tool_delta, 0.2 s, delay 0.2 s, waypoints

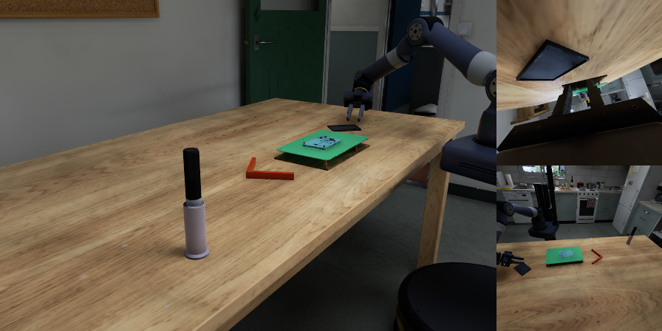R 407 366 1622, -33 58 -75, 91 -1 -41, 30. Base. Camera 417, 0 33 95, 100 1 0

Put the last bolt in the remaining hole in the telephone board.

R520504496500500500500 B500500500
